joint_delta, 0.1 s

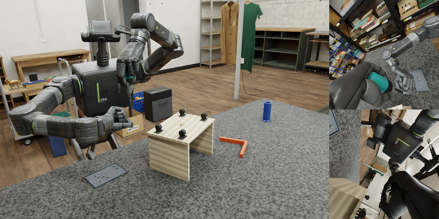R joints 94 41 -81 72 -15 89 12, 521 -88 214, 15 96 -22, -99 16 2, 0, tips 18 39 106, 20 51 107, 7 44 66, -10 42 59, -21 41 54. L joints 131 7 -83 62 113 -75 2, 526 -96 377, -2 -1 -100, -49 87 0, 29, tips 15 -23 124, 24 -67 125, 7 -67 125, -10 -43 56, -22 -42 51. Torso joints 172. Base. Camera 1336 -492 600, -77 53 -35, 57 82 -4

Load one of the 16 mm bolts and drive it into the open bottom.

R502501501503501499502500t500503499i500497498r500500500l500500500 L481485528449542469365485t503472491i498515495m499512496r500500500l501501500 T499 B500500500
